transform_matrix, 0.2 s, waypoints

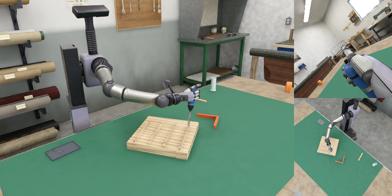R 437 -651 240, 87 49 5, 49 -87 1, 0, tips 57 79 66, 18 39 77, 4 33 72, -10 38 72. Base. Camera -246 -1597 654, 37 86 -37, 91 -41 -4
matrix: -0.045 0.488 0.872 0.437 -0.013 -0.873 0.488 -0.651 0.999 0.011 0.046 0.240; gripper: 0.000; thumb: 0.057 0.079 0.066; index: 0.018 0.039 0.077; middle: 0.004 0.033 0.072; ring: -0.010 0.038 0.072
base: 0.000 0.000 0.000

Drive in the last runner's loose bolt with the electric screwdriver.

matrix: -0.044 0.488 0.872 0.436 -0.012 -0.873 0.488 -0.651 0.999 0.011 0.045 0.239; gripper: 0.001; thumb: 0.054 0.081 0.067; index: 0.018 0.038 0.072; middle: 0.004 0.033 0.067; ring: -0.010 0.037 0.069
